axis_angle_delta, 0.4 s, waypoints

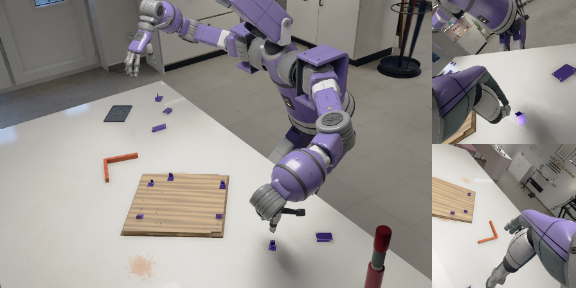R 472 -328 316, 0 0 -100, 91 42 0, 96, tips 15 -12 123, 21 106 124, 4 106 125, -13 107 122. L 453 427 75, -3 -3 -100, 61 79 -5, 0, tips 15 -38 121, 17 -51 121, 6 -44 71, -10 -41 63. Base. Camera 1055 1163 983, -42 -72 -55, -84 54 -6

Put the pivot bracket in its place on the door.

right position: 0.0 0.0 0.0
left position: 0.0 0.1 -0.6; rotation: 0.66 -0.73 0.18 0.1; gripper: 0.9; thumb: 0.0 0.9 0.3; index: -0.2 -1.4 0.4; middle: 0.0 0.0 0.3; ring: 0.0 0.0 0.3
base: 0.0 0.0 0.0
